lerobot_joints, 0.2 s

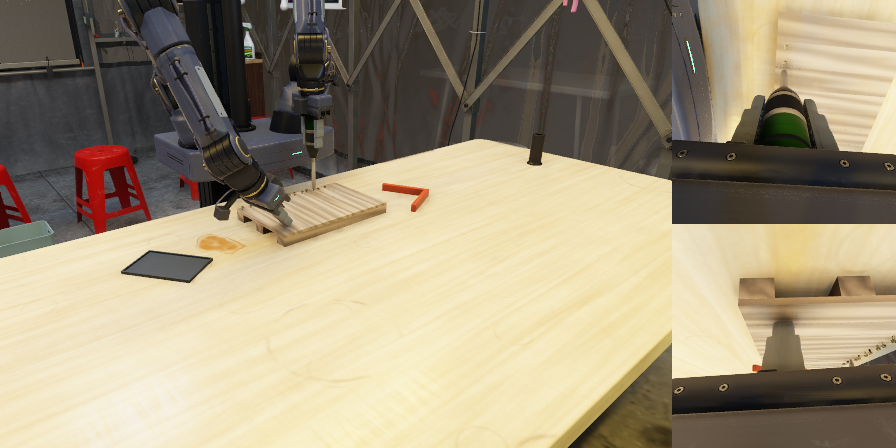R joints 17 50 1 99 23 42 49, 447 -156 43, -7 61 -79, -99 -12 0, 0. L joints -67 33 -34 126 2 38 125, 291 33 162, 0 1 -100, 100 2 0, 38. Torso joints 517. Base. Camera 1322 -703 477, -72 57 -40, 62 78 0
{"right_j1.pos": 16.8, "right_j2.pos": 50.1, "right_j3.pos": 0.9, "right_j4.pos": 99.3, "right_j5.pos": 23.1, "right_j6.pos": 42.1, "right_j7.pos": 49.0, "right_grip.pos": 0, "left_j1.pos": -67.0, "left_j2.pos": 33.1, "left_j3.pos": -33.6, "left_j4.pos": 126.1, "left_j5.pos": 2.3, "left_j6.pos": 37.8, "left_j7.pos": 125.4, "left_grip.pos": 34, "t1.pos": 517.4, "forward.pos": 0.0, "left.pos": 0.0, "turn_left.pos": 0.0}

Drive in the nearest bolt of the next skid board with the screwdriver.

{"right_j1.pos": 16.7, "right_j2.pos": 50.4, "right_j3.pos": 0.7, "right_j4.pos": 99.3, "right_j5.pos": 22.9, "right_j6.pos": 41.8, "right_j7.pos": 49.1, "right_grip.pos": 0, "left_j1.pos": -66.3, "left_j2.pos": 34.0, "left_j3.pos": -33.2, "left_j4.pos": 126.3, "left_j5.pos": 2.7, "left_j6.pos": 36.7, "left_j7.pos": 125.0, "left_grip.pos": 25, "t1.pos": 517.2, "forward.pos": 0.0, "left.pos": -0.1, "turn_left.pos": 0.0}
